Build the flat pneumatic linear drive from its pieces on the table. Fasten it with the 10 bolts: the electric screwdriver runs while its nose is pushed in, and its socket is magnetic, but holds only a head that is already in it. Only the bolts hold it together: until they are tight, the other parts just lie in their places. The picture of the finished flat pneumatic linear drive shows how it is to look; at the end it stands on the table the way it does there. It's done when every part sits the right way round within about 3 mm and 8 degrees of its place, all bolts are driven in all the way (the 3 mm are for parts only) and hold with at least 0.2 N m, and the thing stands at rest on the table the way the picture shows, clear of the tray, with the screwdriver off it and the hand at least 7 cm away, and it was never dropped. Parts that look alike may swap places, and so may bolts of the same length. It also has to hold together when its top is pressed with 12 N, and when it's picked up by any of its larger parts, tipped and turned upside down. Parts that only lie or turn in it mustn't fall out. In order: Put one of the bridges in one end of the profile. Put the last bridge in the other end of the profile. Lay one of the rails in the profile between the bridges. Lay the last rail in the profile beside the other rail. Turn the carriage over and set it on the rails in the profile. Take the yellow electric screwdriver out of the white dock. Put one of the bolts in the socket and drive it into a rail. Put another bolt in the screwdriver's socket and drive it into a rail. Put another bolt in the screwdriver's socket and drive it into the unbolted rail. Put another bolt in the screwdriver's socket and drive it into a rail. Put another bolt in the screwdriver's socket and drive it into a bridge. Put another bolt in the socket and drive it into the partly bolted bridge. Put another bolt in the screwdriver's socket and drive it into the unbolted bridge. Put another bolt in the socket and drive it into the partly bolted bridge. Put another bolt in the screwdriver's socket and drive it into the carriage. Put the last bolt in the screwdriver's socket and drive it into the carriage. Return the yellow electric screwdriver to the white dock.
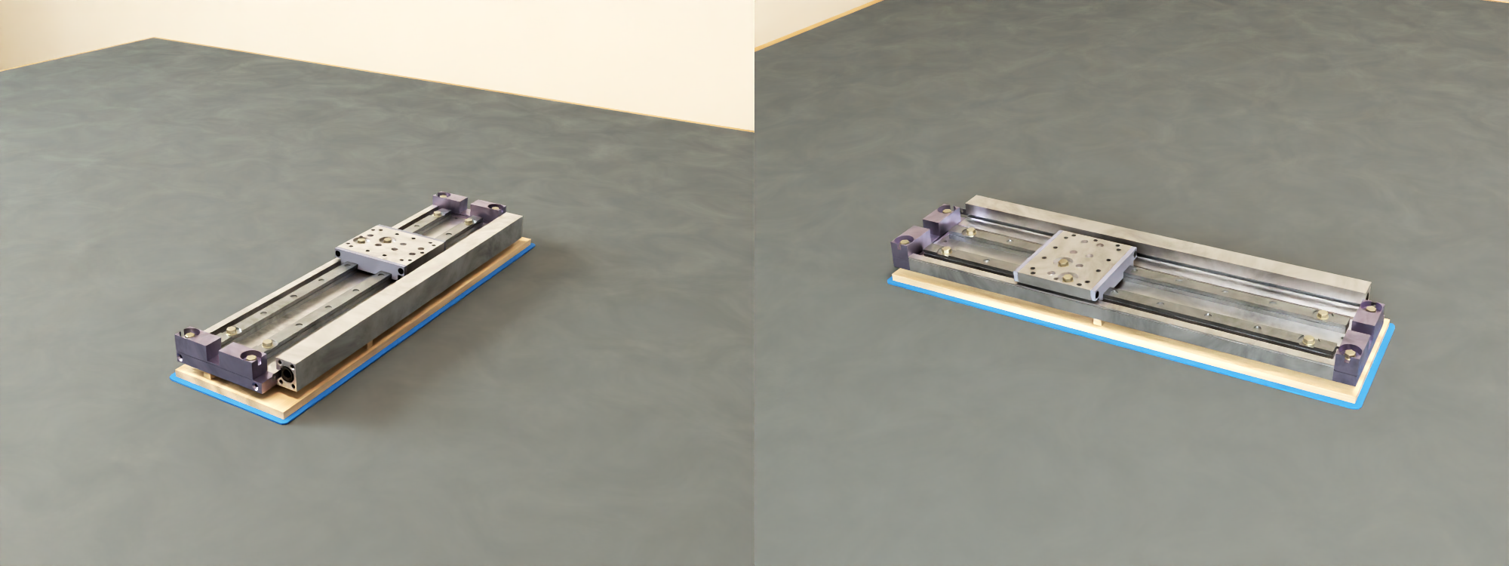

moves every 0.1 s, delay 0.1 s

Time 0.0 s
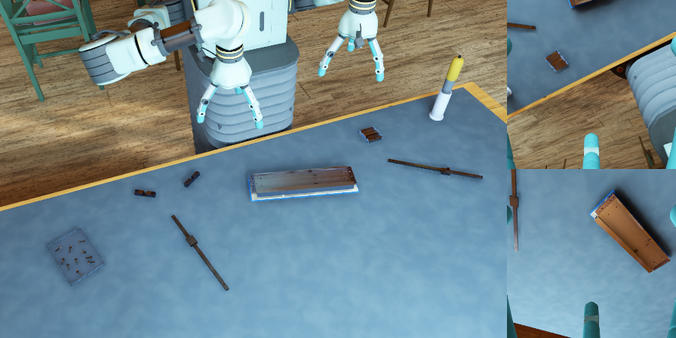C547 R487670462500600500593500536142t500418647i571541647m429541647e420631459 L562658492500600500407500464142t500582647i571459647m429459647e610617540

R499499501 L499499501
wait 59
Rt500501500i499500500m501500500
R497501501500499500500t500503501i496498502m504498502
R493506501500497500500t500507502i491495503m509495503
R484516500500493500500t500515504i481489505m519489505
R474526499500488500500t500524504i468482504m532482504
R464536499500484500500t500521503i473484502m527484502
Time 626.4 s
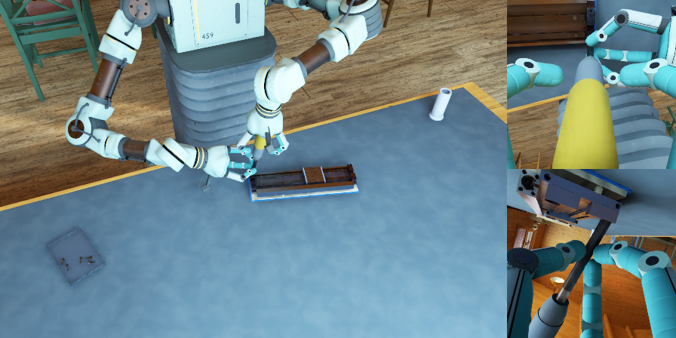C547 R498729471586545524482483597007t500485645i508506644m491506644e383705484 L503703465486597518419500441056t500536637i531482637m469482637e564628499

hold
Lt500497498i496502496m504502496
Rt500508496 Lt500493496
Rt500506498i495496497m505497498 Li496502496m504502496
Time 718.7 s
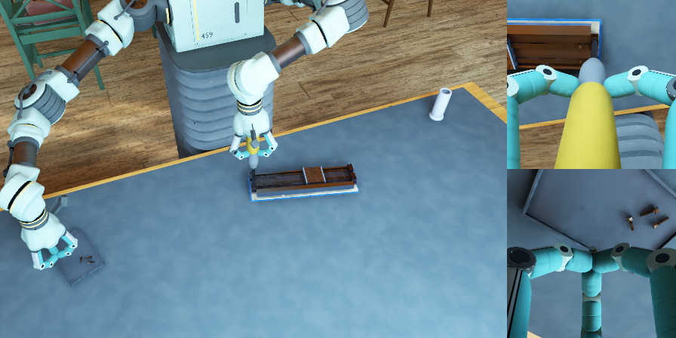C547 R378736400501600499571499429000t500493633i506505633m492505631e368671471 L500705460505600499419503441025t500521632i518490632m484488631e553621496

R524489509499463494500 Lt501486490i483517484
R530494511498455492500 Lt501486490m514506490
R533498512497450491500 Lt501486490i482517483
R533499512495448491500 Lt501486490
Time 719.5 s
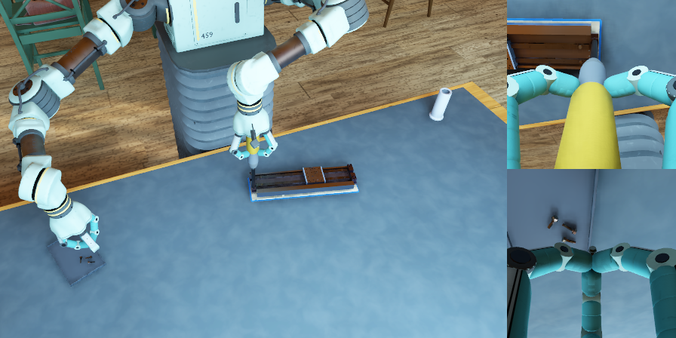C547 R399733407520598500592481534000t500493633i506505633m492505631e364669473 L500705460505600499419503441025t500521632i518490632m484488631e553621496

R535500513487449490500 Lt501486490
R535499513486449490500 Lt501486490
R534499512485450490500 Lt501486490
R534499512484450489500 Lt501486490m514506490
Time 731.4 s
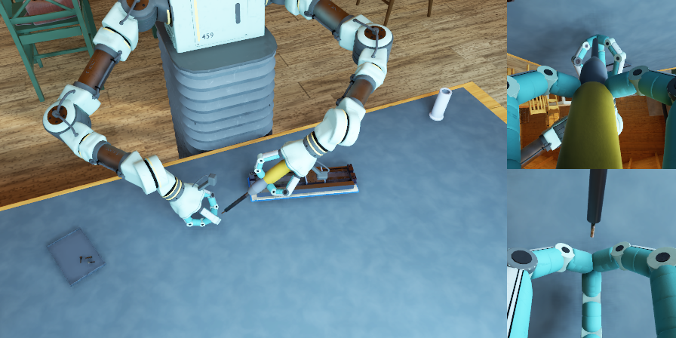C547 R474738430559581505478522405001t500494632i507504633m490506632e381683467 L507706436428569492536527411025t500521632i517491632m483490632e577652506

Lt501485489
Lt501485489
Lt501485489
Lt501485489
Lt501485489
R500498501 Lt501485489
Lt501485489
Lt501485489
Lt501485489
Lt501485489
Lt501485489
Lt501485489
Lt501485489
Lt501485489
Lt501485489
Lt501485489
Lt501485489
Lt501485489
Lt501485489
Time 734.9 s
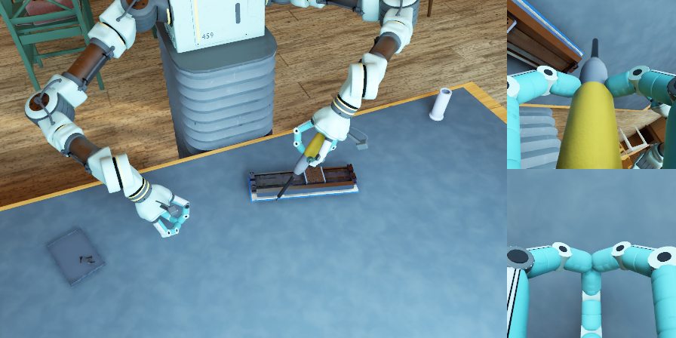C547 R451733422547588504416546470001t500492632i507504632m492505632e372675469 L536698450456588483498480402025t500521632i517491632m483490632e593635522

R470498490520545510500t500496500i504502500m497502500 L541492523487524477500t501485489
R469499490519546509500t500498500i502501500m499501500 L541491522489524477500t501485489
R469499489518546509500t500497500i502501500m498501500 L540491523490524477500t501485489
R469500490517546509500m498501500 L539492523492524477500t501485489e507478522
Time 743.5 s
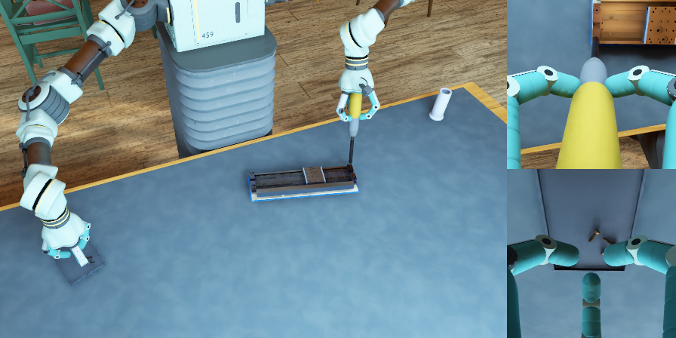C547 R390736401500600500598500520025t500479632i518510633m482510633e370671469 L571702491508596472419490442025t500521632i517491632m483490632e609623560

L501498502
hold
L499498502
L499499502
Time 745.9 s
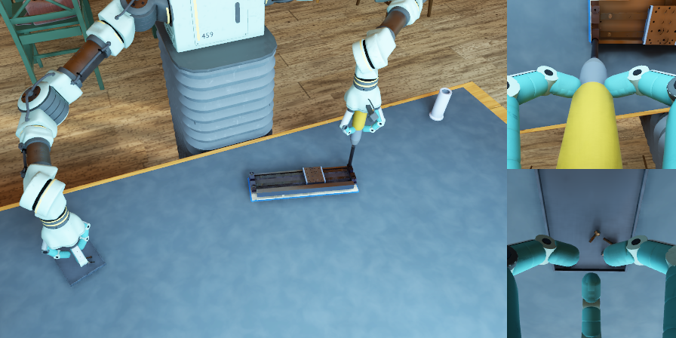C547 R389736401500600500598500520025t500479632i518510633m482510633e370671469 L572702480505600499419503442025t500521632i517491632m483490632e604628541

hold
hold
hold
hold
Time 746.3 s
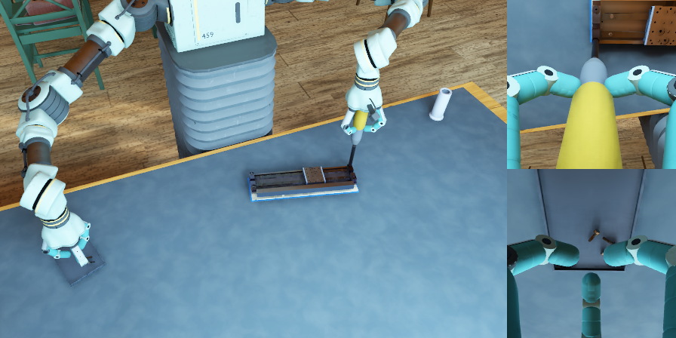C547 R390736401500600500598500520025t500479632i518510633m482510633e370671469 L573702481505600499419503441025t500521632i517491632m483490632e605632542

hold
hold
hold
hold
hold
hold
hold
hold
hold
hold
hold
hold
hold
hold
hold
hold
hold
hold
Lt501485490
Lt501485490
hold
hold
hold
hold
hold
hold
hold
hold
hold
hold
hold
hold
Lt501485489
Lt501485489
hold
hold
hold
hold
hold
Lt501485489
Lt501485489
Lt501485489
Lt501485489
Lt501485489
Lt501485489
Lt501485489
Lt501485489
Lt501485489
Lt501485489
Lt501485489
Lt501485489
Lt501485489
Lt501485489
Lt501485489m514509488
Lt501485489
Lt501485489
Lt501485489
Lt501485489
Lt501485489
Lt501485489
Lt501485489
Lt501485489
Lt501485489
Lt501485489
Lt501485489
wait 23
L500500501
L500503501
L500505501
L501506501
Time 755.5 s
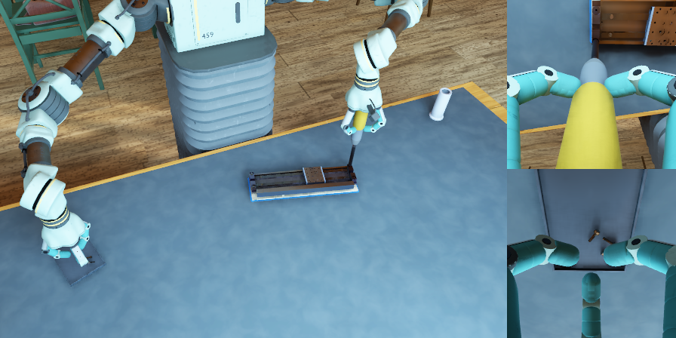C547 R390736401500600500598500520025t500479632i518510633m482510633e370671469 L573702480504600499419503441024t500521632i517491632m483490631e605632542

Lt501485490
Lt501485490
Lt501485490
L501504502t501485490
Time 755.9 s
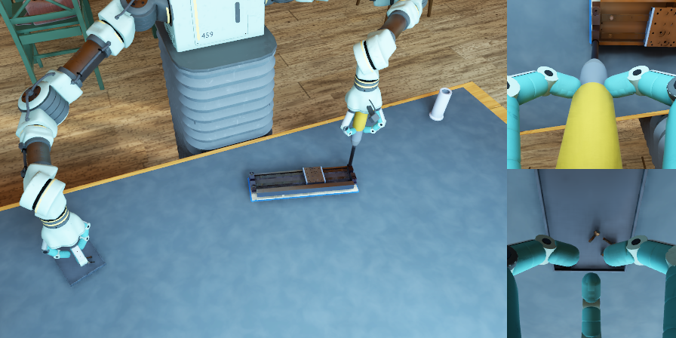C547 R389736401500600500598500520025t500479632i518510633m482510633e370671469 L573703480505600499419503441024t500521631i516490632m482490631e605632541

Lt501485490
Lt501485490
L501504502t501485490
Lt501485490
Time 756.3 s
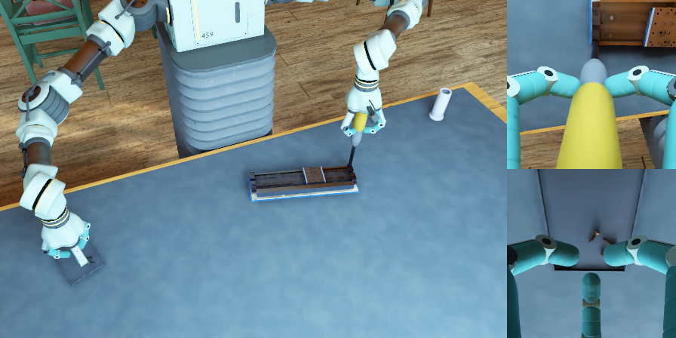C547 R389736401500600500598500520025t500479632i518510633m482510633e370671469 L573703480504600499419503441024t500521631i516490632m482490631e605632541

Lt501485490
Lt501485490
Lt501485490
Lt501485490
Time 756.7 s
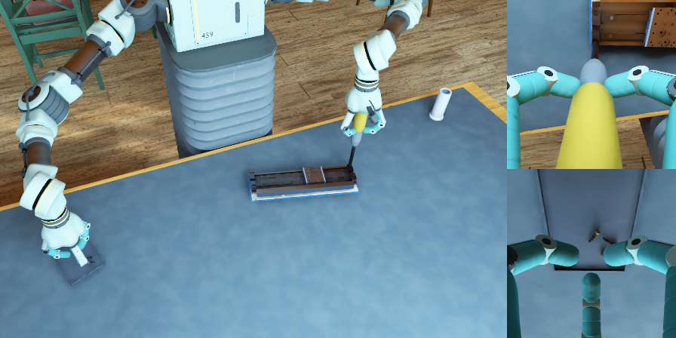C547 R389736401500600500598500520025t500479632i518510633m482510633e370671469 L573703480504600499419503441024t500521631i516490632m482490631e605632541

L501504502t501485490
R501499501500501500500t500501500 Lt501485490
R501502501500503500500 Lt501485490
R501507501500507500500t500502500i498499500m502499500 L501504502t501485490
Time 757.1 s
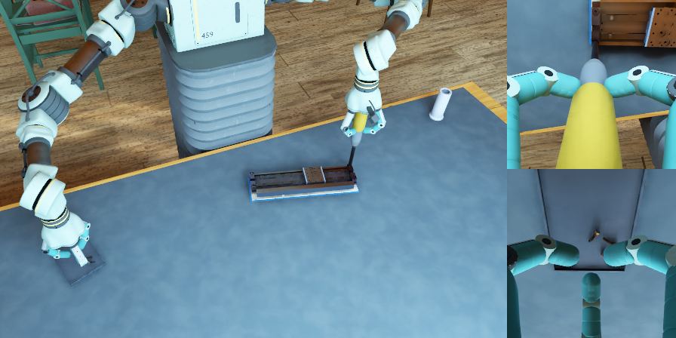C547 R389736401500600500598500520025t500479632i518510633m482510633e370671469 L573704480504600499419503441024t500521631i516490632m482490631e605632541

R500514501499511500500t500502499i497498498m503498498 L501505502t501485490
R500519502499514500500t500504498i494496497m506497497 Lt501485490
R501519502500512500500t500506497i492495495m508496495 Lt501485490
R501515502500508501500m506497497 Lt501485490
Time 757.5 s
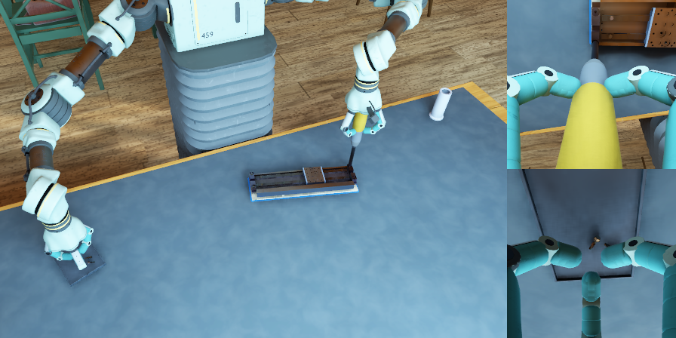C547 R389740401500600499600500508018t500482632i515508631m485508631e371674469 L573704480504600499419503441024t500521631i516490632m482490631e605633541

R501509501t500498502i503502503m496502503 Lt501485490
R501506501 L501504502t501485490
Lt501485490
R501501501500500500500i504503502m498501501 L500505502t501485490m515508489
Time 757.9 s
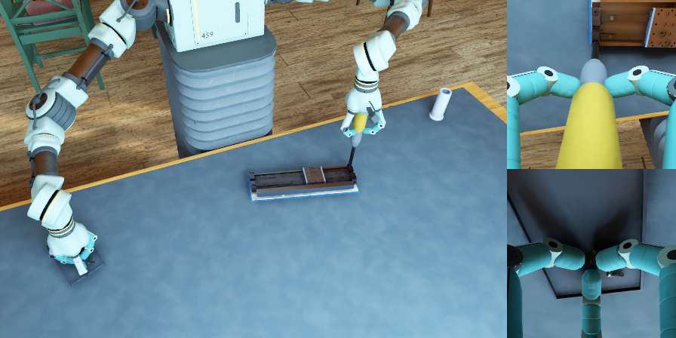C547 R389745401500600499600500501014t500484632i512507630m486508631e373677469 L573704480504600499419503441024t500521631i516490632m482490631e605633541

Ri504503503 Lt501485490
Ri505503503 Lt501485490
Ri505503504 L501504502t501485490
Rt500505500i499500503m504498500 Lt501485490
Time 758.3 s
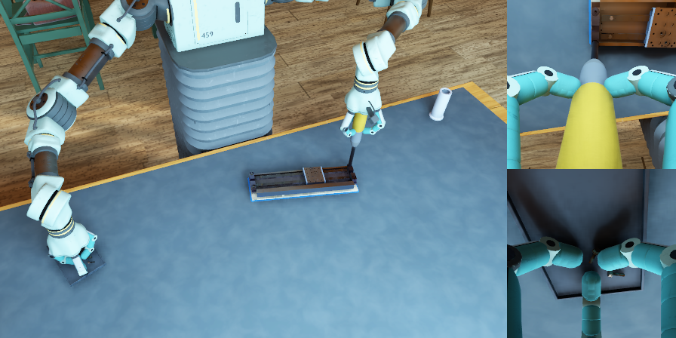C547 R389745401500600499600500500017t500482632i513507630m485509632e373677469 L572704480504600499419503441024t500521631i516490632m483490631e605633541

L501504502t501485490
R501501502t500505500i498499502m504498500 L501505502t501485490
Rt500504500i498499502m504498500 Lt501485490
Rt500504500i498499502m504498500 Lt501485490
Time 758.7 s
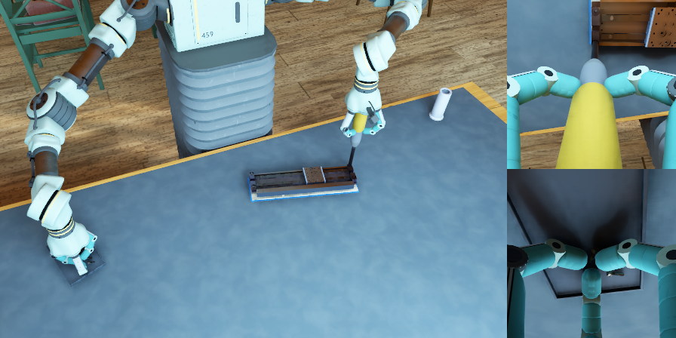C547 R390745401500600499600500500010t500487632i511506631m488507632e373677469 L573704480504600499419503441024t500521631i516490632m483490631e605633541

Rt500504500i498499502m504497500 Lt501485490
Rt500504500i497499501m504497500 Lt501485490
Rt500504500i497499501m504498500 Lt501485490
Rt500499500i500501500m501500500 Lt501485490
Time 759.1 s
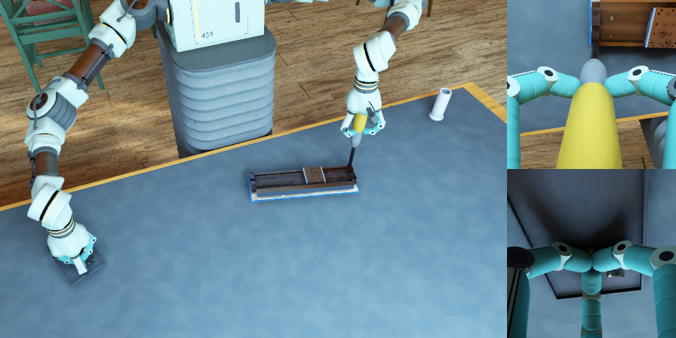C547 R389745401500600499600500500001t500492632i508504632m493504632e373677469 L573704480504600499419503441024t500521631i516490632m483490631e605633541

Rt500503497i496498496m504497496 Lt501485490m514509489
R501500502 L500505502t501485490
R501497502t500504498i496497497m505497497 Lt501485490
R501491502 Lt501485490
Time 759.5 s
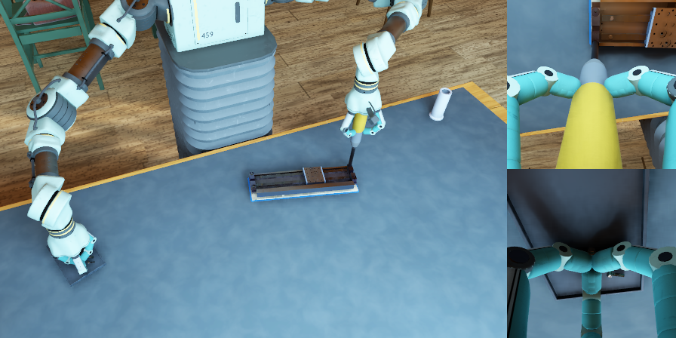C547 R389746401500600499600500500000t500492632i507504632m493504632e373677469 L573705480504600499419503441024t500521631i516490632m482490631e605633541

R501483501 L501504502t501485490
R501478500 Lt501485490
R501479500 L501505502t501485490
R500484501 Lt501485490
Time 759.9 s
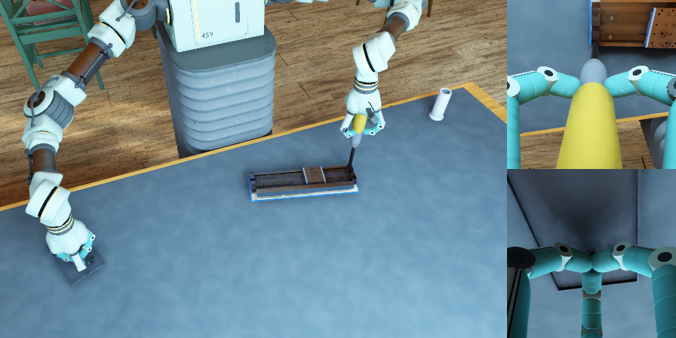C547 R390741401500600500600500501000t500493632i507504632m493504633e371675469 L573705480505600499419503441024t500521631i516490632m482490631e605633541

R500491502 Lt501485490i484518483m517505489
Li486520483m518503489
R501498501 Li486517485
Li486516486
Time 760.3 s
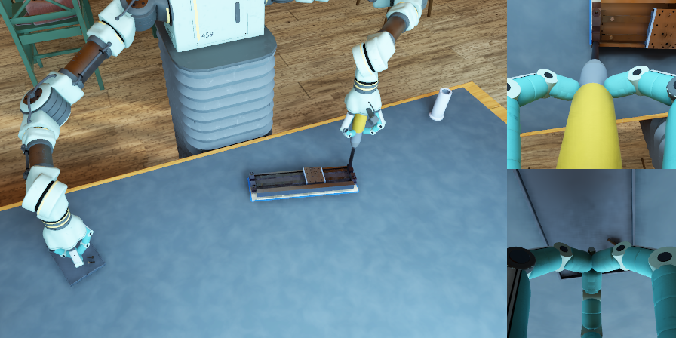C547 R390738401500600500600500501000t500493632i507504632m493504633e370673469 L573705480505600498419503441025t500521632i515489632m481491631e605633541

Li484516485
Lt501485490i483517483
Lt501485490
hold
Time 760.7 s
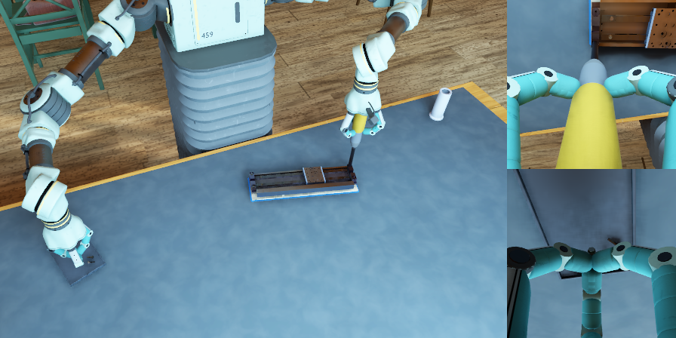C547 R390738401500600500600500501000t500493632i507504632m493504633e371673469 L572705480505600499419503441025t500521632i516490632m482490631e605633541

Li483516484m515507490
hold
hold
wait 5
Ri497496498
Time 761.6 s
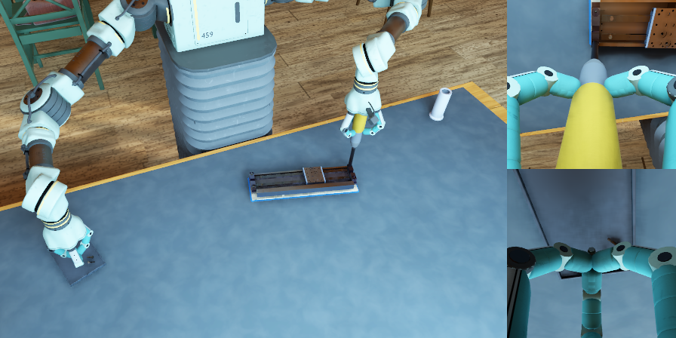C547 R390738401500600500600500501000t500493632i507504632m493504633e371673469 L572705480505600499419503441025t500521632i516490632m482490631e605633541

hold
Ri497496497
hold
hold
Lm515506490
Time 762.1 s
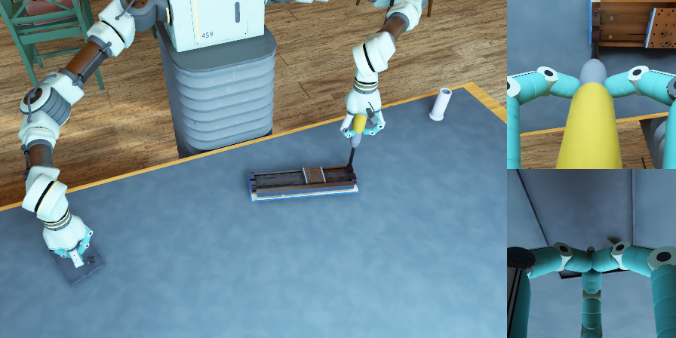C547 R390738401500600500600500501000t500493633i507504632m493504633e371673469 L572705480505600499419503441025t500521632i516490632m482490631e605633541

Lt501485489
R501496501500499500500 Lt501485489
R503492502500497499500
R507488504500490498500
R513486506499481496500e497499501
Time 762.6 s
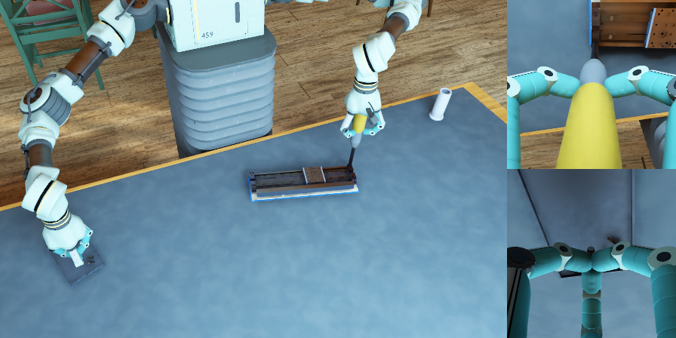C547 R390737401500600500600500502000t500493633i507504632m493504633e370672469 L572705480505600499419503441025t500521631i516490632m482489631e605633541

R520488509499470494500
R527492511498461492500
R531495513497454490500
R534497514495451490500
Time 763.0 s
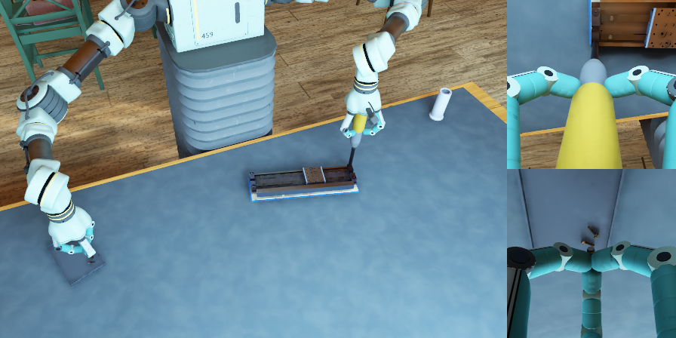C547 R396733404507600499594494535000t500493633i507504632m493504633e368672470 L572705480505600499419503441025t500521631i516490632m482489631e605633541

R534499514494450489500 L501504502
R534499514492450489500 L501503502
R534499514491450489500 L501500502
R533498514489450489500 L500495502
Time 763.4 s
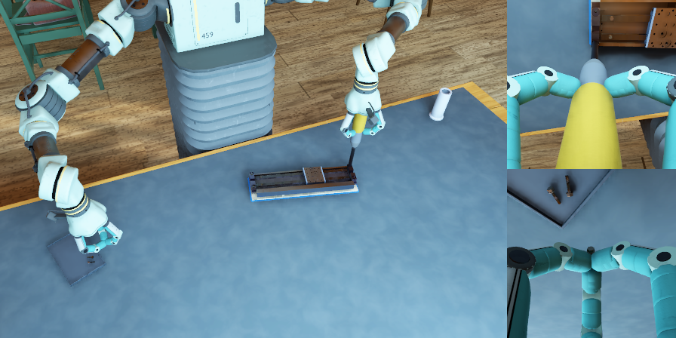C547 R409733408520598501554488583000t500493633i507504632m493504633e367672471 L573705480505600499419503441025t500521631i516490632m482489631e605633541

R533498514487451489500 L499487501
R533498513485452488500 L498478499500501501500t501485489i483516483
R533498514484452488500 L492470494498502503500t501485489
R533498514483453488500 L484470489497504507500t501485489m514507490
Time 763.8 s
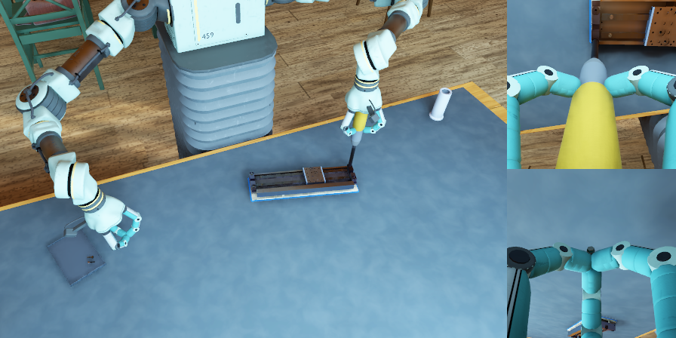C547 R422733413532595502494500600000t500493633i507504632m493504633e366673472 L572702480504600499419503441025t500521632i517491633m483489631e605631541

R533499514481453488500 L474480482496507511500t501485489i482515483
R534499513480454487500 L466490473494510515500t501485489
R534500512478455487500 L459497468493511518500t501485489
R534500512477456487500e508514500 L454500465492512519500t501485489
